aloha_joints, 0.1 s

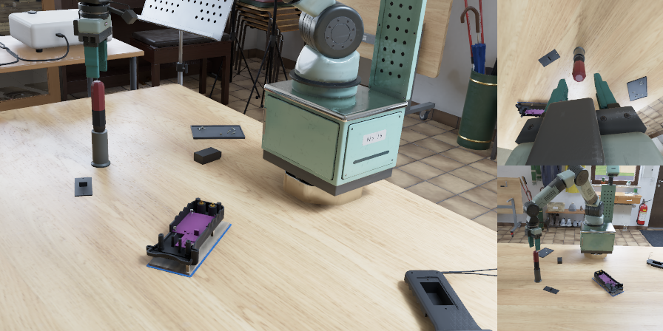R joints 25 42 -29 91 24 54 -18, 383 -400 1003, 0 0 -100, -69 -72 0, 52. Camera 1019 914 1405, -59 -70 -40, -78 63 6
[0.436, 0.729, -0.502, 1.582, 0.411, 0.935, -0.314, 0.55]

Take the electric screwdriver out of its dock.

[0.435, 0.728, -0.502, 1.584, 0.410, 0.933, -0.314, 0.55]
